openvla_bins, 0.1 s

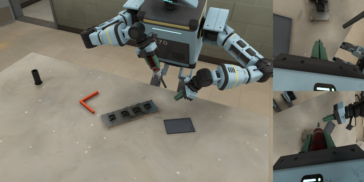R 97 -132 1222, 46 80 39, 70 -6 -71, 36. L 224 37 1271, -52 49 70, -2 -83 56, 2. Base. Camera 921, 0 -77 -64

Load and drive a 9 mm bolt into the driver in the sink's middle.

128 128 128 128 128 128 62 124 122 131 117 133 153 0 128 128 128
